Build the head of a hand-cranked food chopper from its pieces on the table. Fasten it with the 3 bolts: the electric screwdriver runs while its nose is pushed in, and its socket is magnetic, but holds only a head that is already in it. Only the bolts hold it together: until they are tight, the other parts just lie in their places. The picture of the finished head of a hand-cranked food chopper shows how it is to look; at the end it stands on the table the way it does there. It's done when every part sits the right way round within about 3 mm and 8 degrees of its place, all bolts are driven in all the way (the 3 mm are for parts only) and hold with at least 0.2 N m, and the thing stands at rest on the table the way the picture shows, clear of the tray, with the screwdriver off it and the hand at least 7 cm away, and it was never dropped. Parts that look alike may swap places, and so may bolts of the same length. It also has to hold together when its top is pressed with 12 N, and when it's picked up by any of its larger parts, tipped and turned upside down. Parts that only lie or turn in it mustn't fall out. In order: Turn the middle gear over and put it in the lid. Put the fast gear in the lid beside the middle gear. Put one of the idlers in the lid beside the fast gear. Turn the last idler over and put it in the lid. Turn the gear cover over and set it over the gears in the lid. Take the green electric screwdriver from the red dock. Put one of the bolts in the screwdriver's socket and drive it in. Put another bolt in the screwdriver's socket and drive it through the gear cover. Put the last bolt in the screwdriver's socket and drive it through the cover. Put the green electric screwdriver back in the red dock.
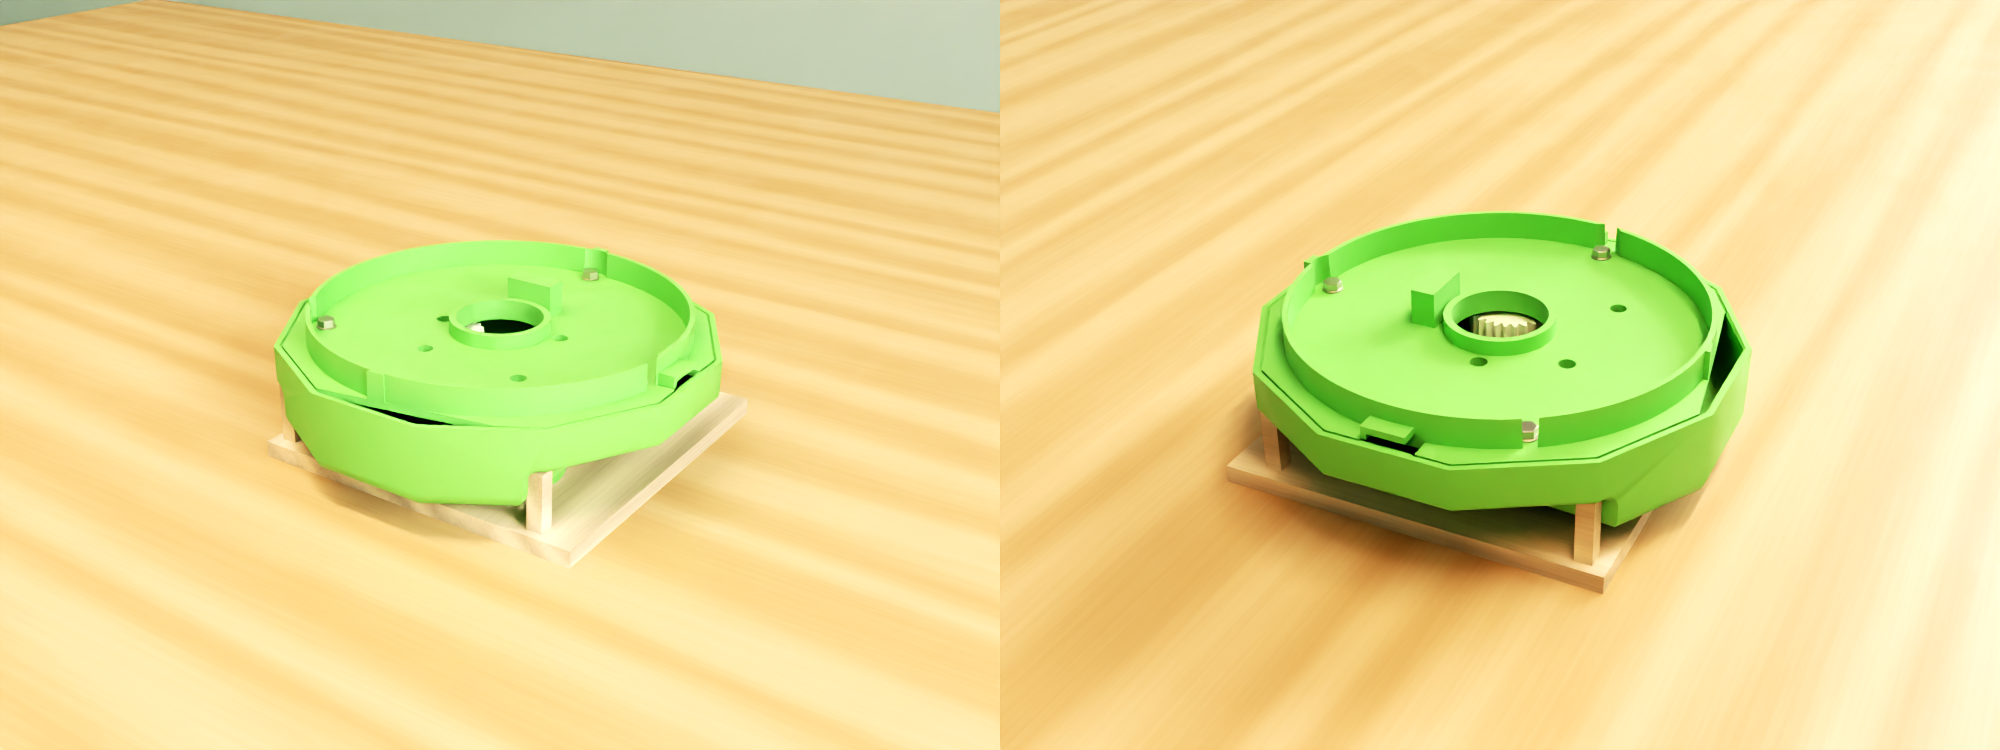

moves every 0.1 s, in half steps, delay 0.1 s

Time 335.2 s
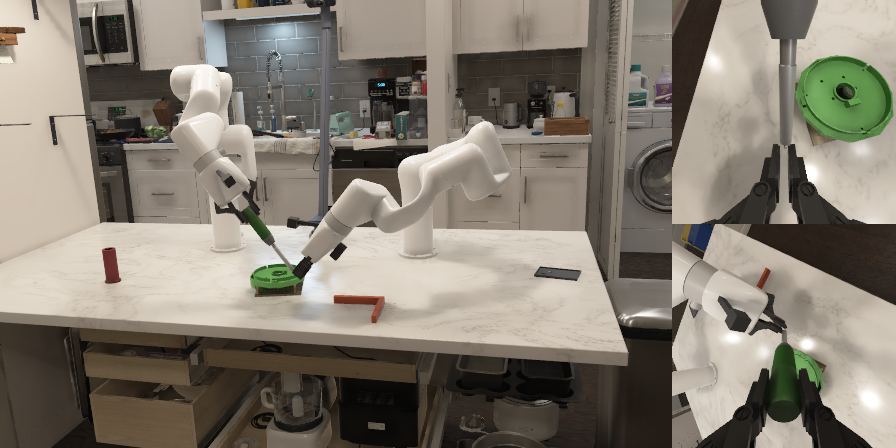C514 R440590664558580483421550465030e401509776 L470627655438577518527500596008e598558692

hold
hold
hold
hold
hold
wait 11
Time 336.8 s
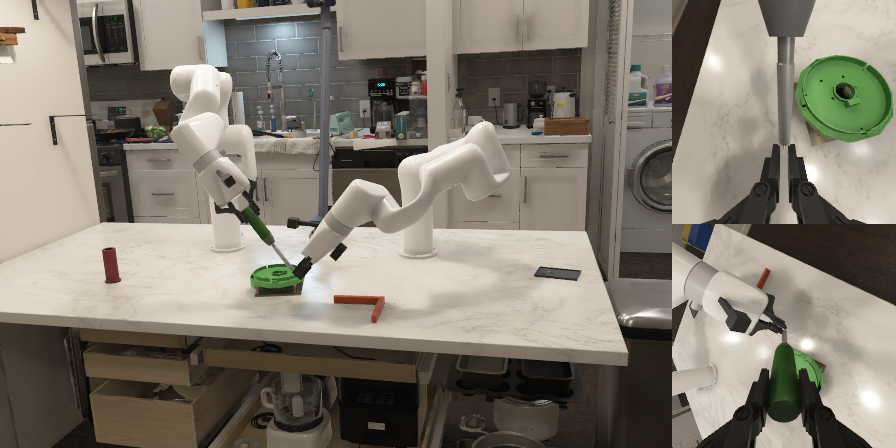C514 R439590664558580483421550465030e401509776 L470627655438577518527500596008e598558692

hold
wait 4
R498494501
R494488502
R491480505498498501500
R490474509495492504500 L500498500
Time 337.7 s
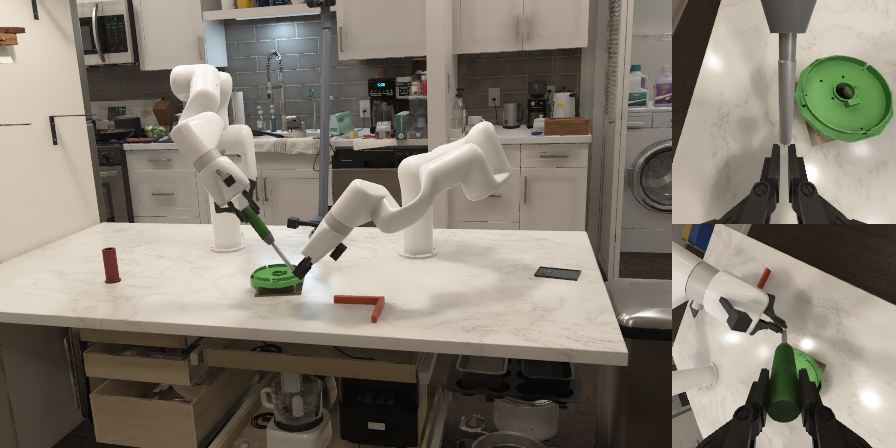C514 R439588664558580483421550465030e401509777 L470627655438577518527500596008e598558692

R494466516492484509500 L502496499
R497466520487476514500 L504492499
R500466523483466520500 L506490500
R505474530481458522500 L504488507498504501500
R508480535480450525500 L501490518498508501500
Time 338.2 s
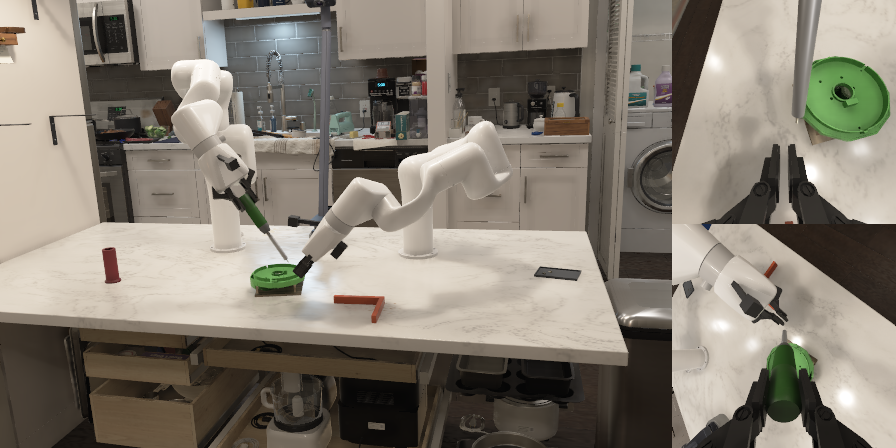C514 R438581669551585485425535444030e401507783 L471625655438577518527500596008e599557693

R509490537480448525500 L489490534496514501503
R511498536483448526500 L475494551492518502503
R508500535484448525500 L464498563491522505503
R510500535484444525500 L461504567493522504496
R511500536486442525500 L460508564493520504500
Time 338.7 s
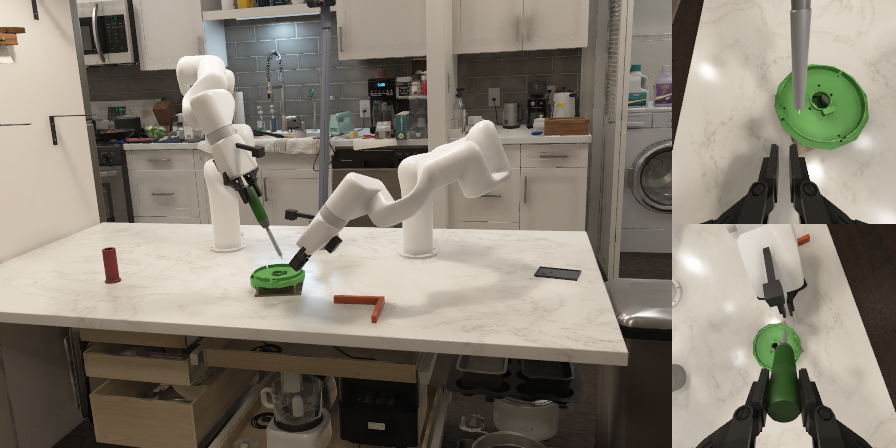C514 R440579680534594492459507409030e402507789 L465624668440576523543507590010e597558692

R511500536490442524500 L460512555494516502500
R508500535492442521500 L464516542496512501500
R506498534493444521500 L470514525
R509496533495444520500 L479514514
R510498535498442521500 L487508506
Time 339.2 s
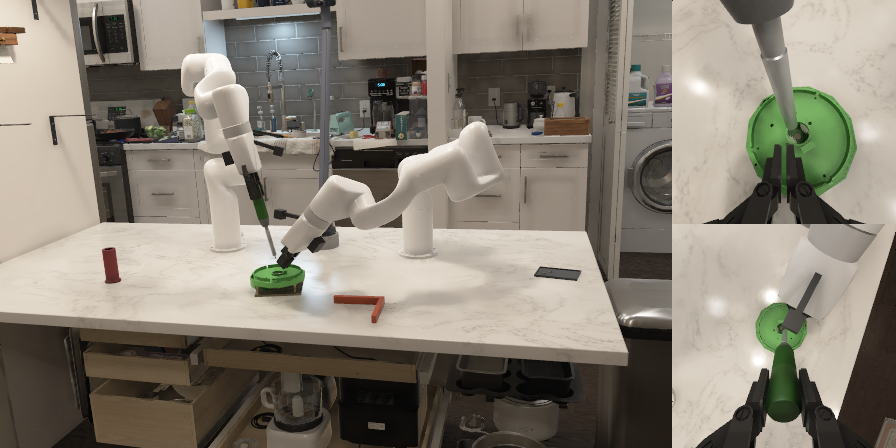C514 R442579688519598497504496400030e402506792 L457627678441576526551510586005e590558688

R508498533499444519500 L494506502
R508502533501448516500
R506508527502456514500
R506514521503464512500
R504520513502476508500
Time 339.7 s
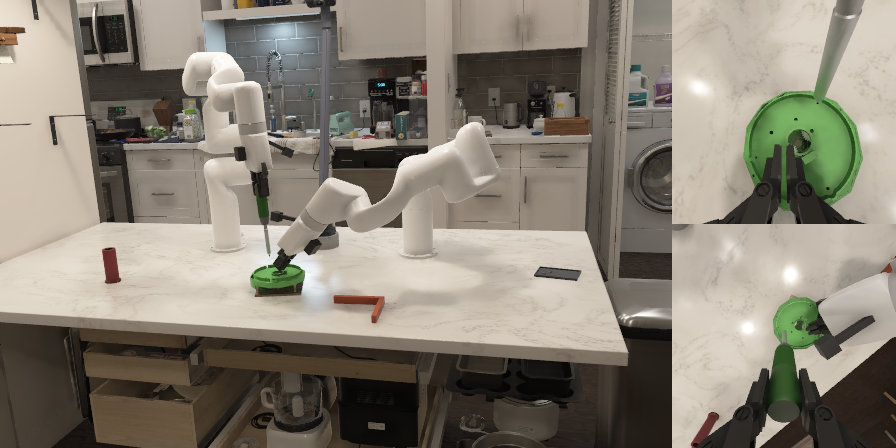C514 R444581696503600502551500414030e403506793 L455628678441576526551510586005e589558687

R503524510502486506500
R501518504501494502500
R501512502
R500508500500500500500
hold
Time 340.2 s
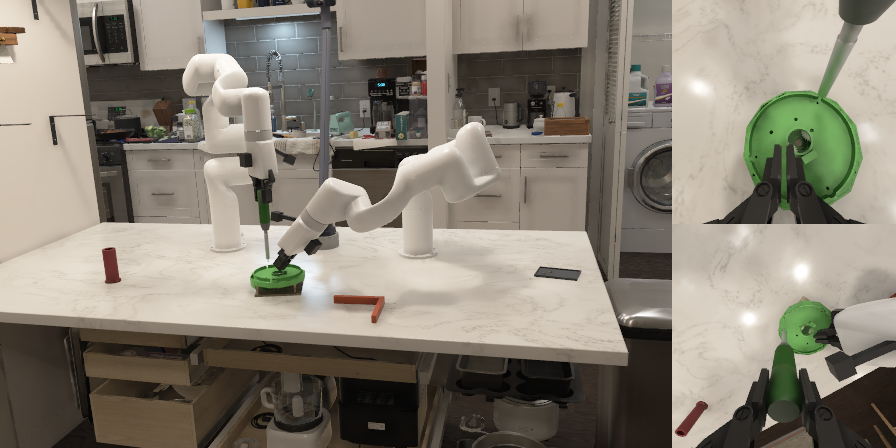C514 R445586697500600503557502418030e403506792 L455628679441576526551510586005e589558688

hold
hold
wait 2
Le484462509
Le468428518
L498498501e457414525
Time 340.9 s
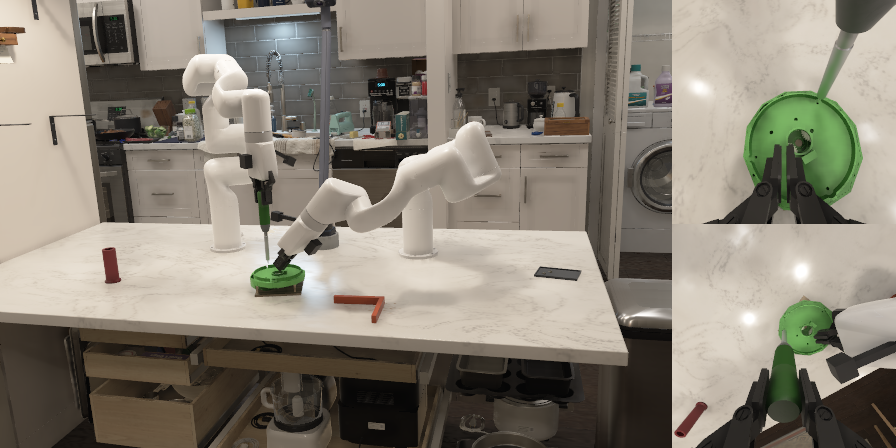C514 R445586697500600503557502418030e403506792 L455627679441576526551510586005e586550689

L502502499500500500500e460426526
Le458432529
Le458440529
Le457444531
Le457448531
